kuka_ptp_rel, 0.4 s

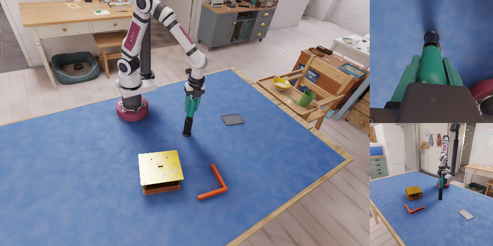R joints -33 14 116 -16 58 34, 278 184 172, 0 0 -100, -27 -96 0, 36. Camera 864 -286 812, -57 43 -70, 51 85 11

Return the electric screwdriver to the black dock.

PTP_REL {A1 -0.01, A2 0.35, A3 0.37, A4 0.26, A5 -0.85, A6 0.27}
GRIP(0.0)
